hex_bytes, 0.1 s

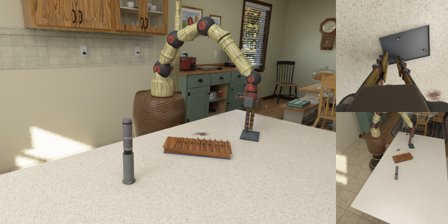R 469 436 1287, 0 100 0, -57 0 -82, 25. Base. Camera 474, 0 27 96, 100 -2 0

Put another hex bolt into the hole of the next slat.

80480F807800800800E63800800800
